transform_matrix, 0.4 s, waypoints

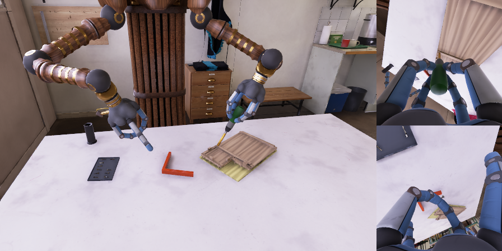R 610 -146 127, -14 42 -90, -30 85 44, 0, tips 0 -7 162, 133 0 167, 0 6 162, -133 0 168. L 617 283 178, 0 -45 -89, -3 89 -45, 30, tips 0 26 178, 26 1 178, 1 -24 178, -24 1 178. Base. Camera 1468 -108 629, -86 18 -48, 19 98 1
right matrix: -0.944 -0.300 -0.136 0.610 -0.329 0.846 0.419 -0.146 -0.011 0.440 -0.898 0.127; gripper: 0.000; thumb: 0.000 -0.007 0.162; index: 0.133 0.000 0.167; middle: 0.000 0.006 0.162; ring: -0.133 0.000 0.168
left matrix: -1.000 -0.027 0.000 0.617 -0.024 0.894 -0.448 0.283 0.012 -0.448 -0.894 0.178; gripper: 0.030; thumb: 0.000 0.026 0.178; index: 0.026 0.001 0.178; middle: 0.001 -0.024 0.178; ring: -0.024 0.001 0.178
base: 0.000 0.000 0.000

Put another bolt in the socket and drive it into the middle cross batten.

right matrix: -0.964 0.206 -0.168 0.605 0.036 0.729 0.684 -0.105 0.264 0.653 -0.710 0.146; thumb: 0.000 -0.005 0.161; middle: 0.001 0.004 0.161
left matrix: -0.999 -0.033 -0.003 0.616 -0.028 0.880 -0.474 0.281 0.018 -0.473 -0.881 0.205; gripper: 0.015; thumb: 0.004 -0.003 0.159; index: -0.017 0.004 0.148; middle: -0.002 0.014 0.152; ring: 0.006 -0.002 0.160
